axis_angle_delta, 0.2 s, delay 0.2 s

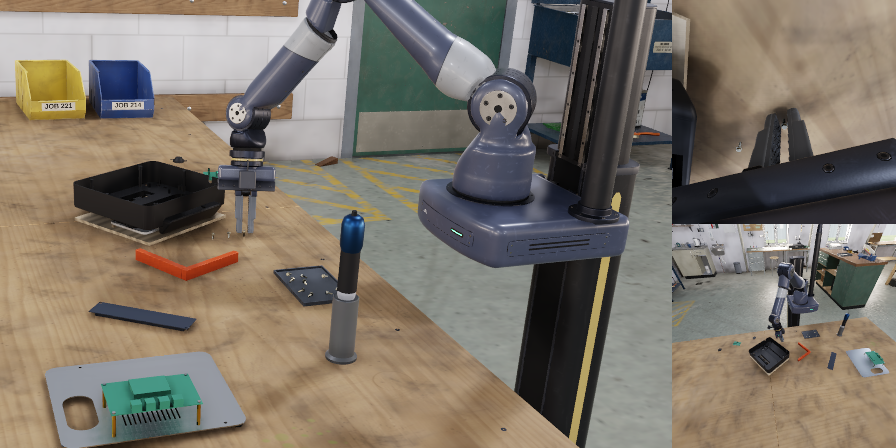R 450 -260 17, 7 24 -97, -96 27 0, 11. Base. Camera 1024 1420 664, -39 -86 -33, -92 39 8

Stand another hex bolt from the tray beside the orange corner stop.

position: 0.0 0.1 0.8; rotation: 0.08 0.12 -0.99 0.5
base: 0.0 0.0 0.0
